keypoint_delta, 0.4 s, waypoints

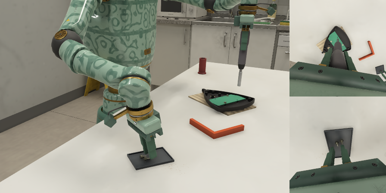R 14 426 719, 18 98 11, -49 0 87, 20. L 383 210 1142, -1 100 -1, -29 -1 -96, 34. Base. Camera 455, 0 34 94, 100 0 0

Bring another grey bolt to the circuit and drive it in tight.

R498502500497500506503500494 L500498501503501509497501490 B500500500
